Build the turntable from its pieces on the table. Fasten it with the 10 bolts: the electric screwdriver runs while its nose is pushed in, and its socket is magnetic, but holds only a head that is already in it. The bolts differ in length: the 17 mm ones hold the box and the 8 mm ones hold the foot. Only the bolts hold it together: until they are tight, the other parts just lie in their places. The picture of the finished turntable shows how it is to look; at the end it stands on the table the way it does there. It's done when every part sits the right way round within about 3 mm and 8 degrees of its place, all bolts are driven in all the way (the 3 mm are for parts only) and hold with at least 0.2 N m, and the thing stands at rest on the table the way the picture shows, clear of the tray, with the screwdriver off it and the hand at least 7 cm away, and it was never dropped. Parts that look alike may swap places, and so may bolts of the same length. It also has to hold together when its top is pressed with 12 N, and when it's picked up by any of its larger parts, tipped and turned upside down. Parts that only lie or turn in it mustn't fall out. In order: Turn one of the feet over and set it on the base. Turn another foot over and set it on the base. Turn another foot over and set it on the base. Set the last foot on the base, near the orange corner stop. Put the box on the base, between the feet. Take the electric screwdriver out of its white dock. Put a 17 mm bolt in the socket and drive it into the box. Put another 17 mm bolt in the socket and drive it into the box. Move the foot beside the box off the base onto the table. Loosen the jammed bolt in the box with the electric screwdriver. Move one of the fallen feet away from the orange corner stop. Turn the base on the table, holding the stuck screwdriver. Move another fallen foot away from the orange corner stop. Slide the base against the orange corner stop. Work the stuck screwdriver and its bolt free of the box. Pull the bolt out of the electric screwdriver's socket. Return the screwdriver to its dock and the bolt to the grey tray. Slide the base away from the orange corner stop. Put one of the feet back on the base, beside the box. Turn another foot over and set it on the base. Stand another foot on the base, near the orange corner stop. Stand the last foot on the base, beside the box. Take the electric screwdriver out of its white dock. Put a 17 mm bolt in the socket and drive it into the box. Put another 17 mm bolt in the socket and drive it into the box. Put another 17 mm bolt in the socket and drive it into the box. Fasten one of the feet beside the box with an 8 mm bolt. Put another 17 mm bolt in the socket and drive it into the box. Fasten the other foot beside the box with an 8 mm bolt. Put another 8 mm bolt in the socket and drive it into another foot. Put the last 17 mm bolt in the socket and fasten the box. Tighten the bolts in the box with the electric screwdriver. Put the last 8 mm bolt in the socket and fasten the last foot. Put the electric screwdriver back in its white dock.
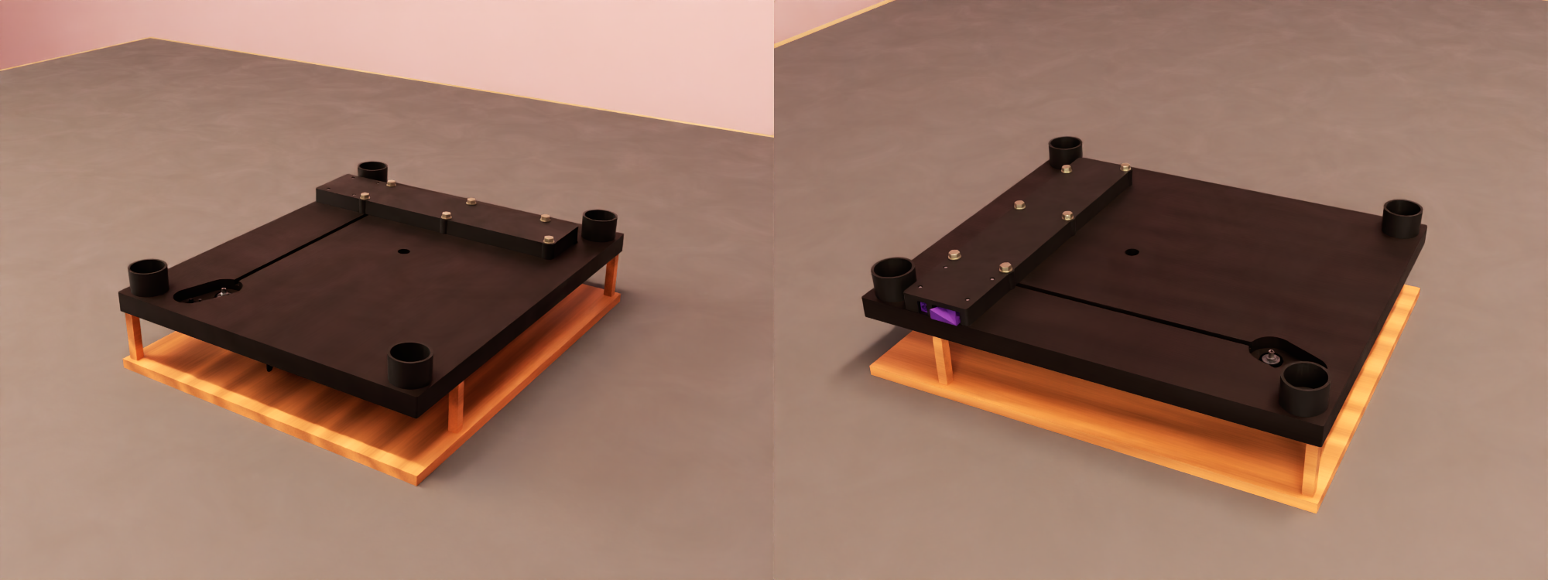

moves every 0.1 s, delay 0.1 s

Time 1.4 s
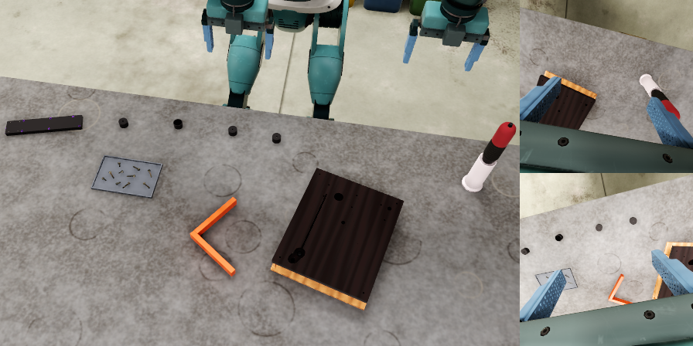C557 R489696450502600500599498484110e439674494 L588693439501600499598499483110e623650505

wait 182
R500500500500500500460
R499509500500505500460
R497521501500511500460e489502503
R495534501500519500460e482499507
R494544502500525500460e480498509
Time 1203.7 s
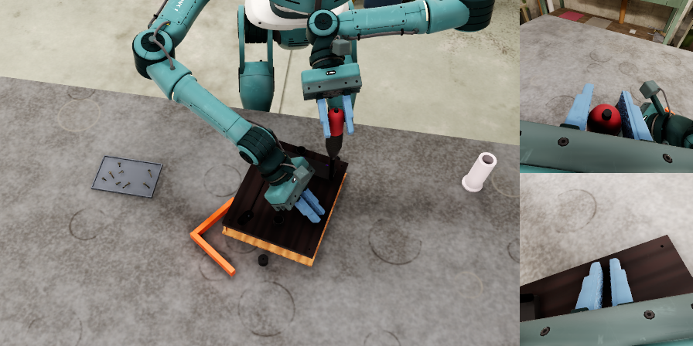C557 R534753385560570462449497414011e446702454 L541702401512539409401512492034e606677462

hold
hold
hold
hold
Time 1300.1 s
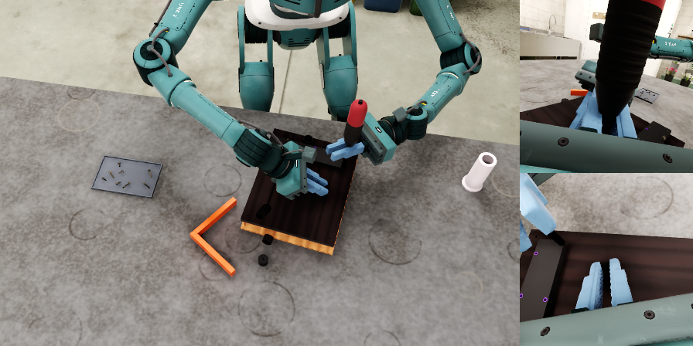C557 R537752402572569496498497400011e445709455 L538729408410492457457505590010e631747494

hold
L497489496
hold
hold
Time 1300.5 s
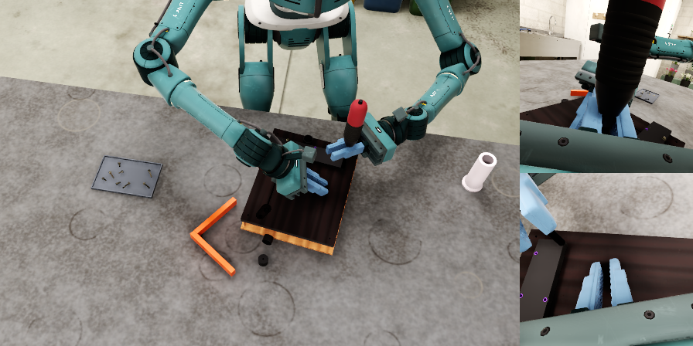C557 R537752402572569496498497400011e445709455 L538729408410492457457504590010e630747494

hold
hold
hold
hold
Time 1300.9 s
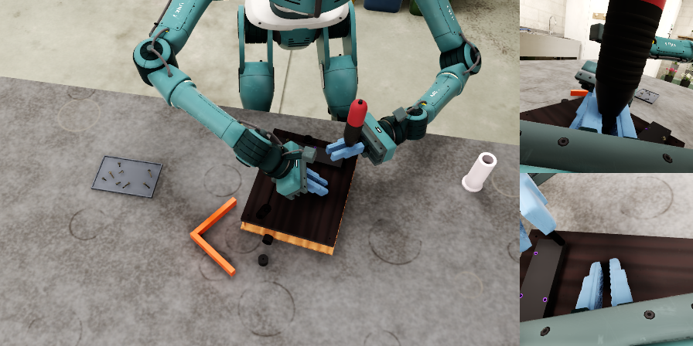C557 R537752402572569496498497400011e445709455 L538729408410492457457504590010e631747494

hold
hold
hold
hold
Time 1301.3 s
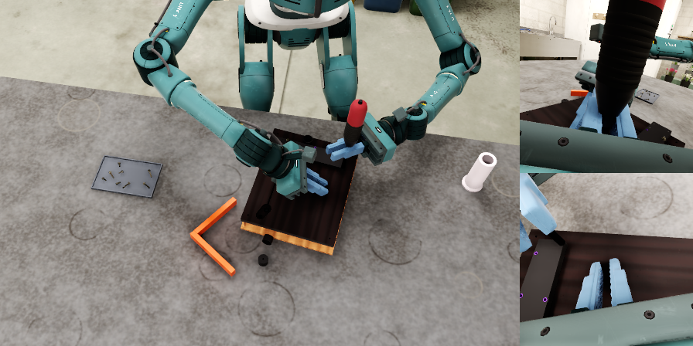C557 R537752402572569496498497400011e445709455 L538729408410492457457504590010e631747494

hold
hold
hold
hold
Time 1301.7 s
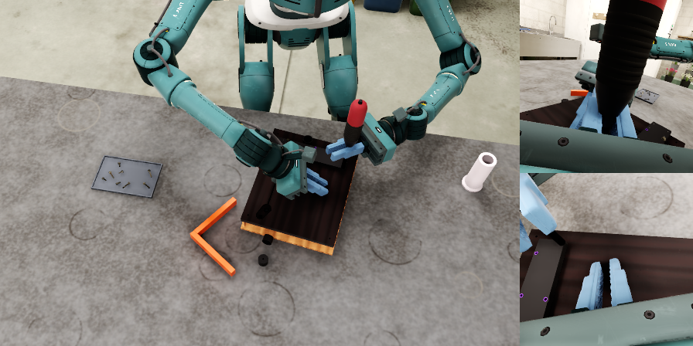C557 R537752402572569496498497400011e445709455 L538729408410492457457504590010e631747494

hold
hold
hold
hold
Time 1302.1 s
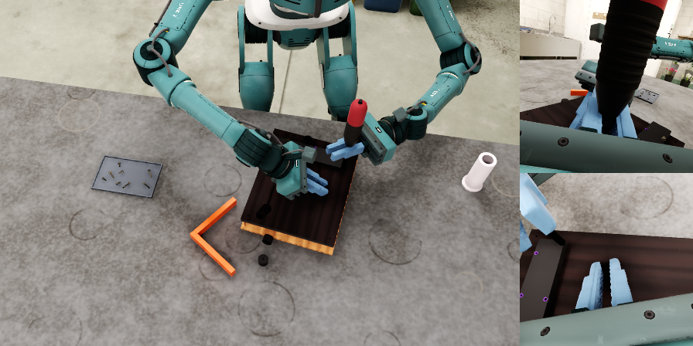C557 R537752402572569496498497400011e445709455 L538729408410492457457504590010e631747494

hold
hold
R496532505
R496530505 L498491497
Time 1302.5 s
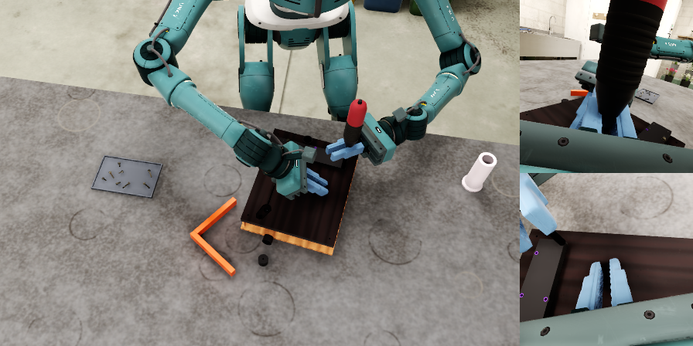C557 R537752402572569496498497400011e445709455 L538729408410492457457504590010e630747494

R496529505 L498493497
L498495497
R496528505 L498495496
hold
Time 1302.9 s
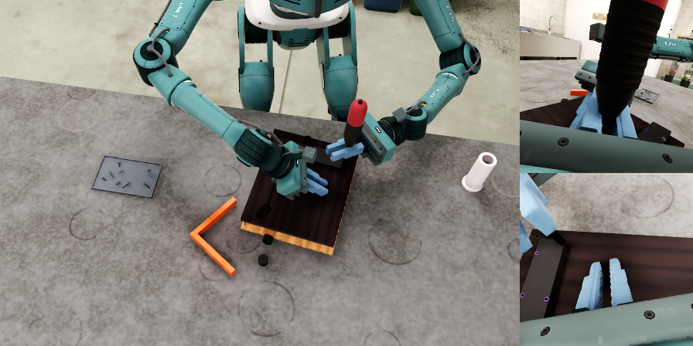C557 R537752403572569497498497400011e445709455 L538729408410492457457504590010e630747494

L498494497
hold
hold
hold
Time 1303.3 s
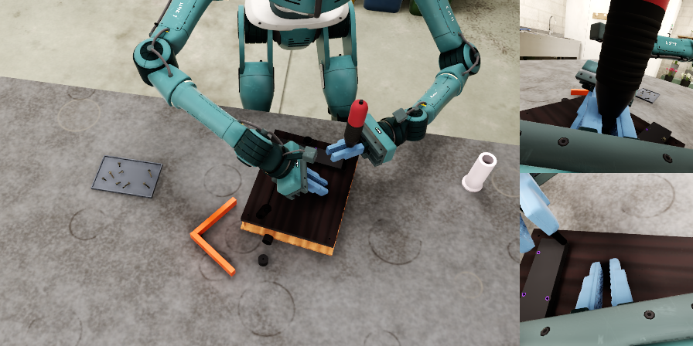C557 R537752403572570497498497400011e445709455 L538729408410492457457505590010e630748494

hold
hold
hold
hold
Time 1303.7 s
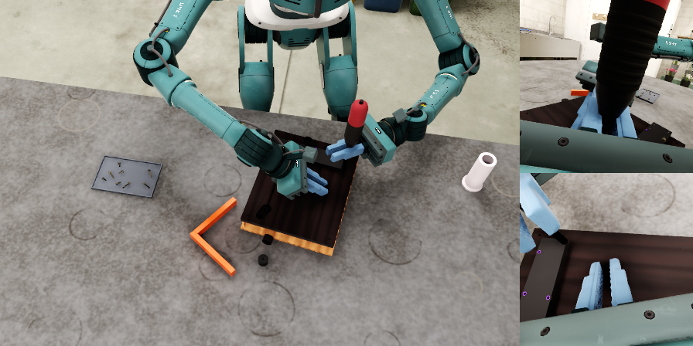C557 R537752403572570497498497400011e445709455 L538729408410491457457505590010e630748494

hold
hold
hold
hold
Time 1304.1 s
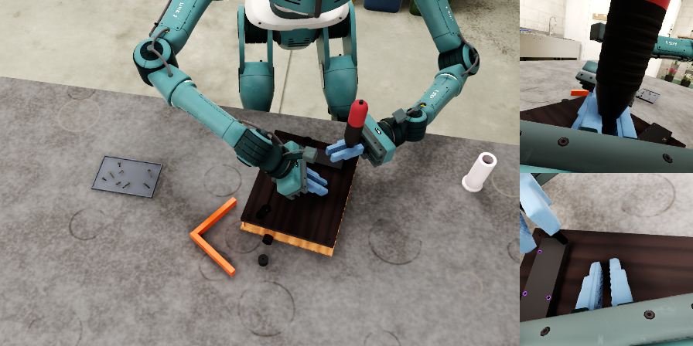C557 R537752403572570497498497400011e445709455 L538730408410491457457505590010e630748494

hold
hold
hold
hold
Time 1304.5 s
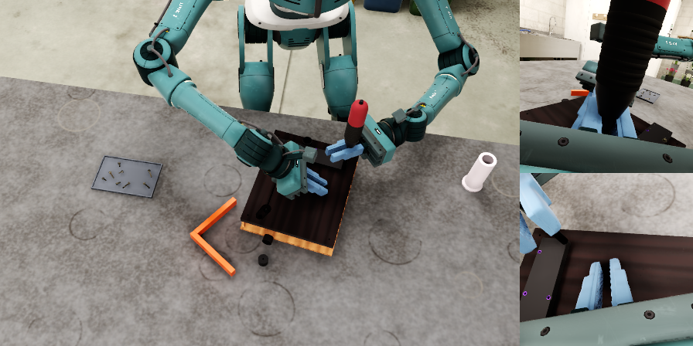C557 R537752403572570497498497400012e445709455 L538730408410491458457505590010e630748494

hold
hold
R497525504 L499493498
R497524504 L500495498
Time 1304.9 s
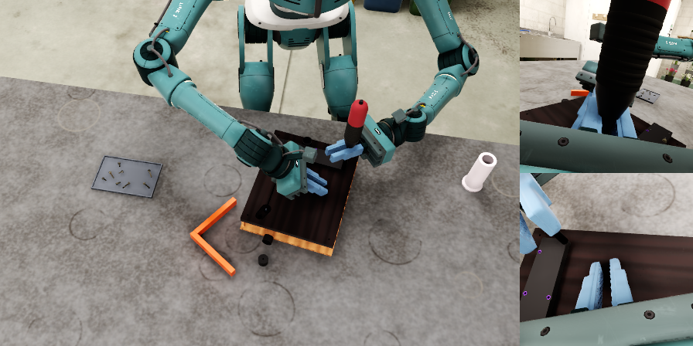C557 R537752403572570497498497400012e445709455 L538730408410491458457505590010e630748494

R498522504 L500498498
L500499498
L500500498
L500500498
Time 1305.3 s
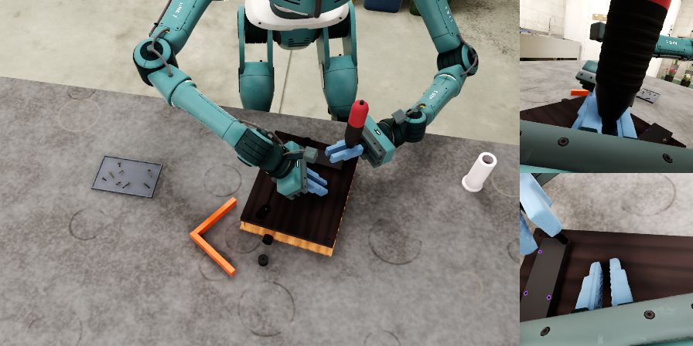C557 R537753403571570497498497400011e445709455 L538730408410491458457505590010e629748494

hold
hold
hold
hold
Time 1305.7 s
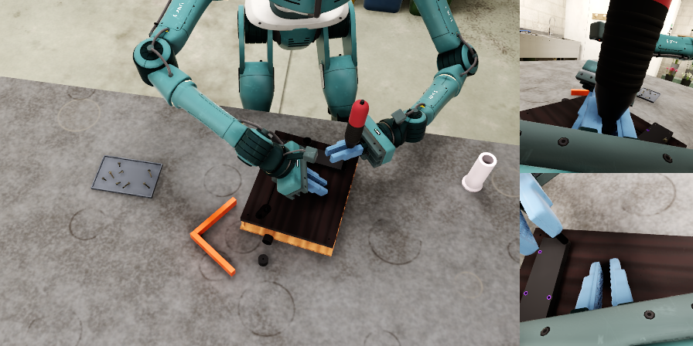C557 R537753403571570497498497400012e445709455 L538730408410491458457506590010e629748495

hold
hold
hold
hold
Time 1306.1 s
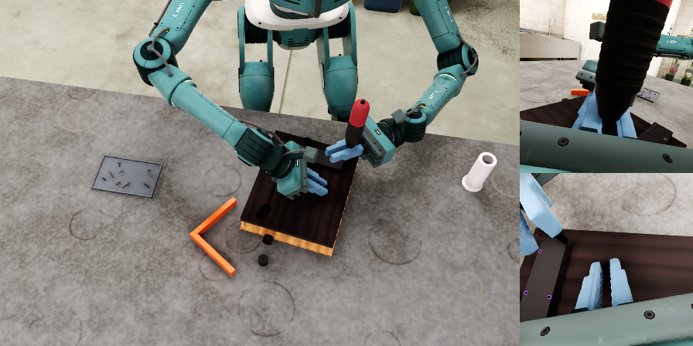C557 R537753403571570497498497400012e445709455 L538730408410491458457506590010e629748494

hold
hold
hold
hold
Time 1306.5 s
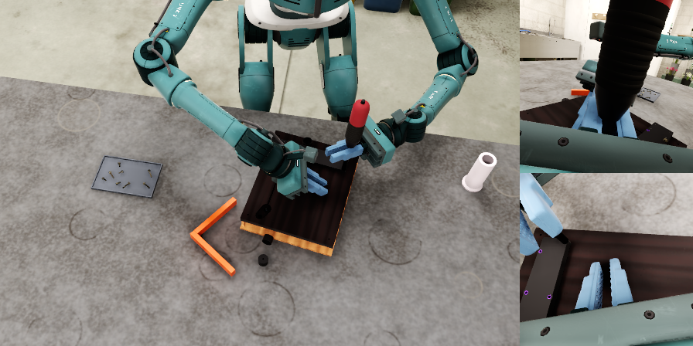C557 R537753403571570497498497400012e445709455 L538730408410492458457506590010e629748494

hold
hold
hold
hold
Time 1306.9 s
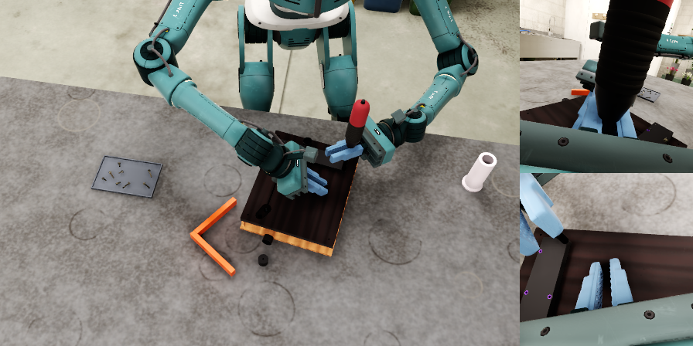C557 R537753403571571497498497400012e445709455 L538730408410491458457506590010e629748494

R497520503
R497519503 L500500498
R497517503 L501501498
L500503498
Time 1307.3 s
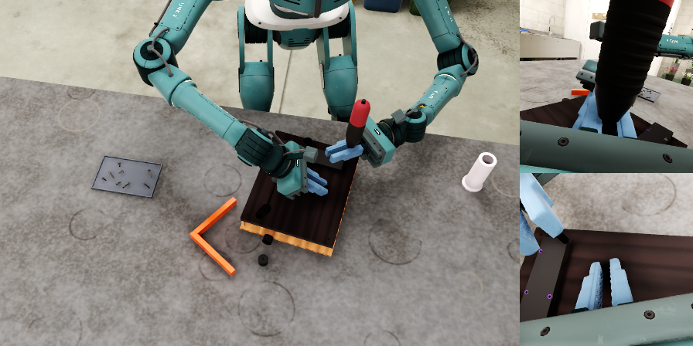C557 R537753403571571497498497400012e445709455 L538730408410491458457506590010e629748494

L500504499
hold
hold
hold
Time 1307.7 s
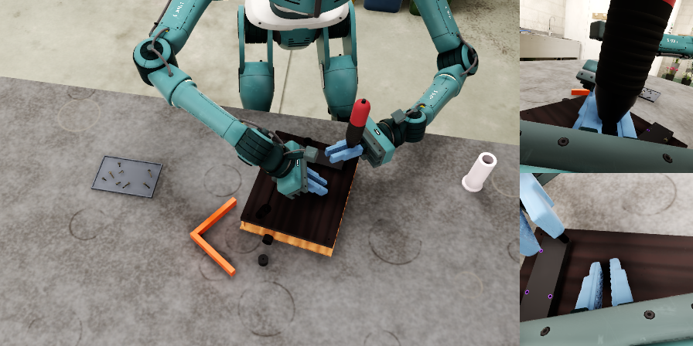C557 R537753403571571497498497400012e445709455 L538730408410492458457506590010e629748494

hold
L501504498
hold
hold
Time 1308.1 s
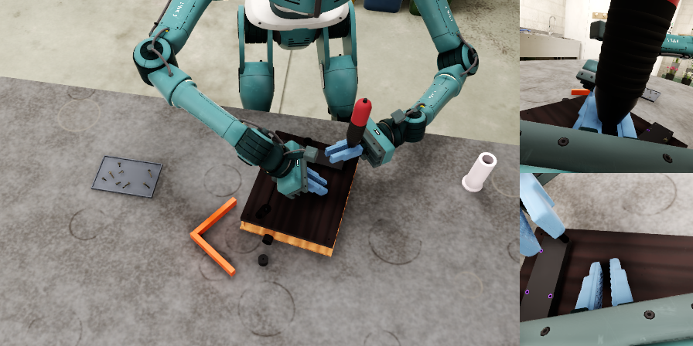C557 R537753403571571497498497400012e445709455 L538730408410492458457506590010e629748494

hold
hold
L501504499
hold
